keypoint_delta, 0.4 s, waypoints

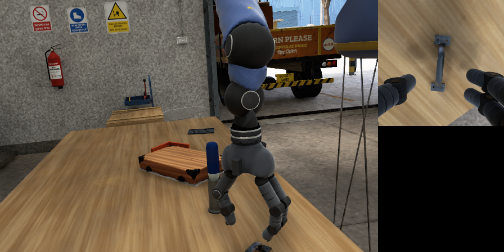R 100 362 631, 1 100 0, 80 0 -60, 70, tips 0 -47 177, 15 45 178, -15 45 178. Base. Camera 1222, -2 23 97, 100 8 0

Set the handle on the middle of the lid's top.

R495502498502499498495499503t500500500i500500500m500500500 B500500500
